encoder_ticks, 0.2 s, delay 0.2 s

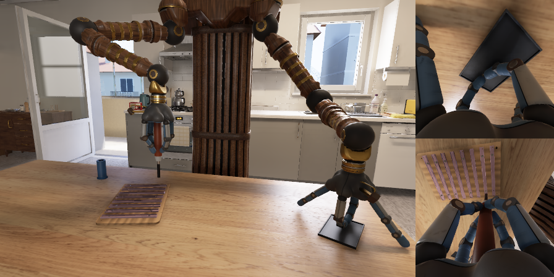R joints 41 85 -122 119 65 -67 -58, 525 -146 182, 4 -2 -100, -81 59 -4, 20, tips 0 -20 179, 20 -8 178, 8 20 176, -18 7 176. L joints 71 38 -80 73 38 -83 145, 620 516 2, 0 0 -100, 81 -58 0, 4, tips 0 12 162, 144 0 160, 0 -12 162, -146 0 157. Torso joints 496. Base. Camera 1362 241 408, -96 -21 -20, -22 98 1
2516,3011,661,3406,2792,1291,1383,20,0,-20,179,20,-8,178,8,20,176,-18,7,176,2856,2482,1143,2884,2476,1099,3696,4,0,12,162,144,0,160,0,-12,162,-146,0,157,496,0,0,2048

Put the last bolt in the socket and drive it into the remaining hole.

2515,3011,663,3407,2794,1290,1383,5,1,8,161,-21,-1,147,0,-19,146,17,0,150,2856,2481,1142,2881,2475,1102,3695,7,0,13,164,147,0,157,0,-13,164,-145,0,158,496,0,0,2048
